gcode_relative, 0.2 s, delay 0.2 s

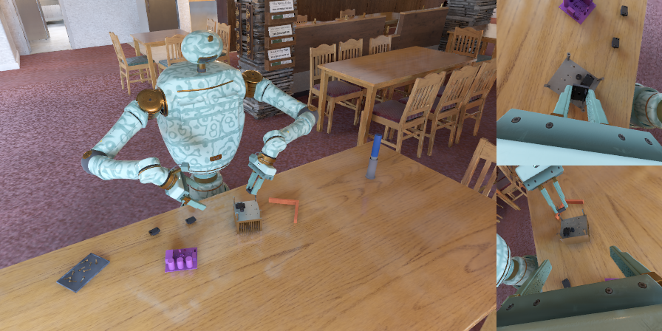R 464 -212 212, 7 71 -70, 97 -21 -12, 110. L 460 11 155, -2 -48 -88, -100 -2 4, 28. Base. Camera 1409 -540 930, -74 42 -52, 50 86 -2

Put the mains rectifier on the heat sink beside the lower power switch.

T1 G91 G1 X2.7 Y-32.4 Z-2.9 A-6.7 B5.7 C-8.6 S110.0
T2 G91 G1 X-2.9 Y0.9 Z-4.3 A9.0 B-1.1 C-7.5 S19.9
